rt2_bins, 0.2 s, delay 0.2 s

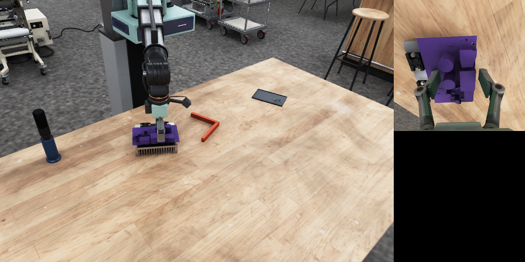R 638 -322 77, 0 -1 -100, 87 -49 1, 71. Base. Camera 1345 -762 723, -60 52 -61, 63 78 4

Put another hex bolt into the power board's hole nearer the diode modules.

0 127 131 145 128 128 135 173 128 128 128
